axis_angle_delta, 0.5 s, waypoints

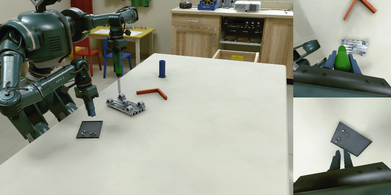R 379 -201 88, 20 -3 -98, -88 43 -19, 12. L 348 131 218, 0 0 -100, 87 -50 0, 36. Base. Camera 1052 -1245 682, -34 85 -39, 93 37 -1

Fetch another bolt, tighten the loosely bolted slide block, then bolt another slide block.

right position: -1.7 -1.4 -2.7; rotation: 0.16 0.53 -0.83 18.8
left position: 0.0 0.0 0.1; rotation: -0.97 0.06 -0.23 0.2; gripper: 2.6
